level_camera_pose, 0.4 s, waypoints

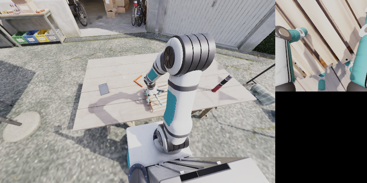R 145 726 466, 23 97 7, -94 24 -26, 108, tips 0 -58 146, 113 -37 129, 36 53 146, -36 54 146, -113 -37 129. Base. Head -11 55. Camera 1573, 0 82 58, 100 0 0
R536681366523597507406524474108t500500500i500500500m500500500r500500500l500500500 B500500500 E500500

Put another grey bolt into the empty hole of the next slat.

R537682366526596507407527475090m498492500r503490500
